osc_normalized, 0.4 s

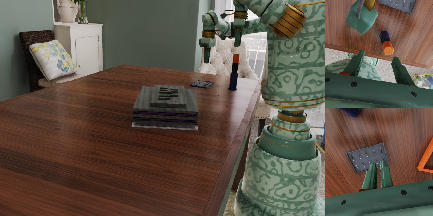R 450 -77 144, -1 0 -100, 9 100 0, 9. L 303 -86 243, 0 0 -100, 0 -100 0, 60. Base. Camera 107 1478 391, 33 -89 -31, -93 -36 4

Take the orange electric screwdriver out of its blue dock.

[0.000, 0.000, 0.000, 0.000, 0.000, 0.000, 0.82, 0.000, 0.000, 0.000, 0.000, 0.000, 0.000, -0.09, 0.000, -0.142, 0.001]
